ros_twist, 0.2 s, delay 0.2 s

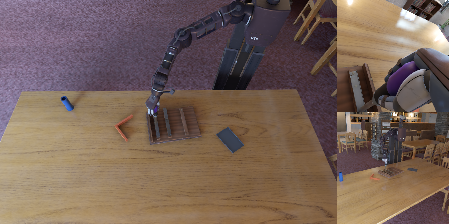R 568 -497 173, 4 10 -99, 90 -43 -1, 21, tips 13 20 104, 19 52 104, 5 56 104, -9 36 47, -18 35 43. Base. Camera 1162 -314 1180, -52 -9 -85, -21 98 2

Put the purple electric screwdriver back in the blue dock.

twist: {linear: {x: 0.001, y: 0.000, z: 0.013}, angular: {x: 0.00, y: 0.00, z: 0.00}}
gripper: {position: 0.006}
thumb: {thumb_x: -0.006, thumb_y: -0.058, thumb_z: 0.028}
index: {index_x: 0.005, index_y: 0.024, index_z: 0.010}
middle: {middle_x: 0.001, middle_y: 0.023, middle_z: 0.009}
ring: {ring_x: 0.000, ring_y: 0.000, ring_z: 0.000}
little: {little_x: 0.000, little_y: 0.000, little_z: 0.000}
cmd_vel: {linear: {x: 0.000, y: 0.000}, angular: {z: 0.00}}
